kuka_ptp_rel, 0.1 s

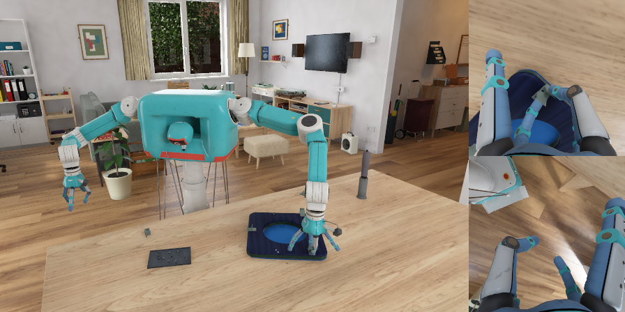R joints 25 61 -31 112 65 -95 107, 386 -366 100, 0 0 -100, 42 -91 0, 37, tips 0 -25 123, 96 0 109, 0 26 123, -94 0 111. L joints 45 79 -74 69 -81 59 9, 414 604 47, -1 -1 -100, 98 21 -1, 17, tips 0 13 123, 85 0 118, 0 -18 123, -75 0 122. Torso joints 478. Base. Camera 1389 609 703, -91 -26 -32, -27 96 -2

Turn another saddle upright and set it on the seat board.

R: GRIP(37.5)
L: PTP_REL {A1 -0.10, A2 -0.14, A3 0.00, A4 -0.27, A5 0.06, A6 -0.08, A7 -0.19}
L: GRIP(2.6)
